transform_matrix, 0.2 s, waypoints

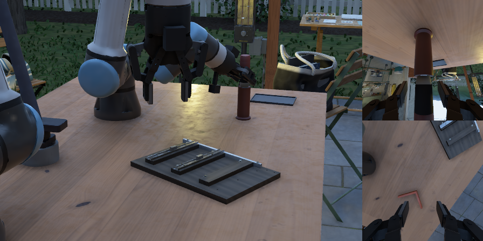R 431 -330 1061, -2 4 -100, 87 49 0, 55. L 453 471 891, 45 69 -57, -84 55 0, 60. Camera 687 -1263 1324, -23 92 -31, 97 24 0
right matrix: -0.494 0.869 -0.022 0.431 0.868 0.495 0.039 -0.330 0.044 0.000 -0.999 1.061; gripper: 0.055
left matrix: -0.313 -0.838 0.448 0.453 -0.480 0.546 0.686 0.471 -0.820 -0.001 -0.573 0.891; gripper: 0.060

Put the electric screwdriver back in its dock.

right matrix: -0.494 0.869 -0.023 0.431 0.868 0.495 0.039 -0.330 0.045 -0.001 -0.999 1.061
left matrix: -0.313 -0.837 0.449 0.453 -0.480 0.547 0.686 0.471 -0.819 -0.001 -0.573 0.891
